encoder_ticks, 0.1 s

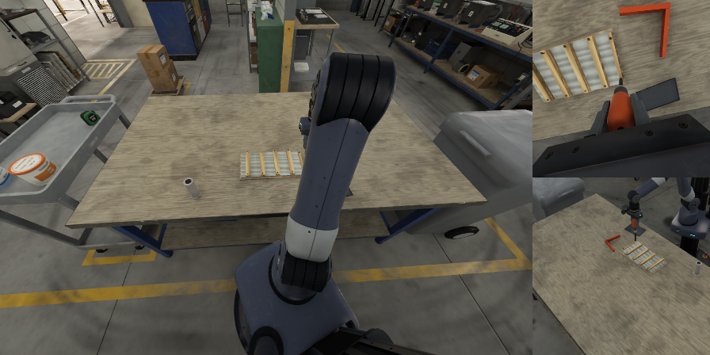R joints 36 31 80 0 71 -18, 430 -273 186, -2 1 -100, -31 -95 0, 34. Torso joints 430. Base. Camera 8 121 688, 55 -25 -80, -42 -91 0
2462,2396,2955,2045,2856,1842,34,430,0,0,2048

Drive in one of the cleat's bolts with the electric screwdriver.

2463,2399,2959,2045,2848,1841,24,430,0,0,2048
